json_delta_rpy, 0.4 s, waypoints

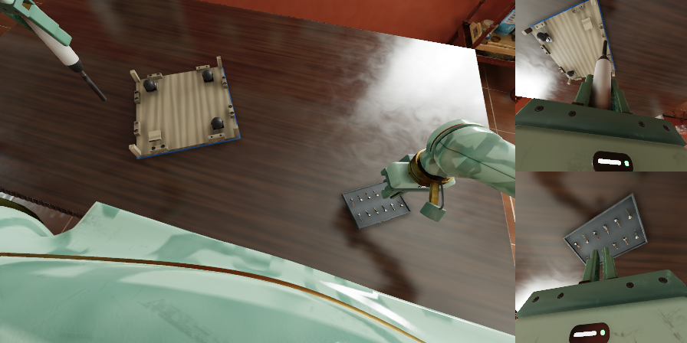R 409 -233 814, 1 1 -100, -29 96 1, 8. L 414 494 1063, 31 0 -95, 0 100 0, 30. Base. Camera 138 18 1320, 42 13 -90, 29 -96 0

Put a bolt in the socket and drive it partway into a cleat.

{"right": {"position": {"x": -12.4, "y": -6.1, "z": -6.9}, "rotation": {"roll": -0.1, "pitch": 0.2, "yaw": 11.4}, "grip": 0.08}, "left": {"position": {"x": 51.8, "y": -73.0, "z": 2.1}, "rotation": {"roll": 0.0, "pitch": -0.2, "yaw": 0.1}, "grip": 0.00}, "base": {"forward": 0.0, "left": -0.5, "turn_left": 0.0}}
